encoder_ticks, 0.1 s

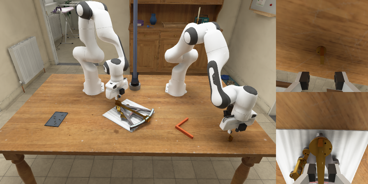R joints -19 -6 70 166 21 17 -22, 296 -117 98, 0 0 -100, -80 60 0, 18. L joints -5 32 -18 116 17 34 -200, 609 596 80, 0 0 -100, -26 97 0, 38. Camera 1387 28 822, -85 0 -53, -1 100 1
1837,1979,2845,3941,2290,2237,1792,18,1992,2414,1842,3368,2245,2439,-225,38

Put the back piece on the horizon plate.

1835,1977,2846,3941,2284,2238,1798,18,1992,2414,1842,3368,2245,2439,-225,38
